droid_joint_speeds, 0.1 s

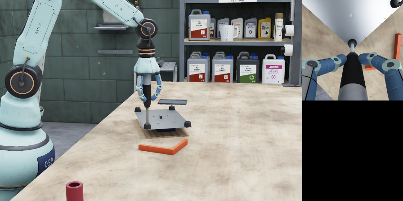R joints -19 5 111 -4 53 77, 382 129 922, 1 -1 -100, 57 -82 1, 24, tips 0 -20 146, 17 9 146, -18 11 147. Torso joints 155. Base. Camera 680 -1401 1244, -18 96 -21, 98 18 -1

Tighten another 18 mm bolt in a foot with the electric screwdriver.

[0.00, 0.00, 0.00, 0.00, 0.00, 0.00, 0.94, 0.000, 0.000, 0.000, 0.000, 0.000, 0.000, 0.000, 0.000, 0.000, 0.000, 0.000, 0.000, 0.00]
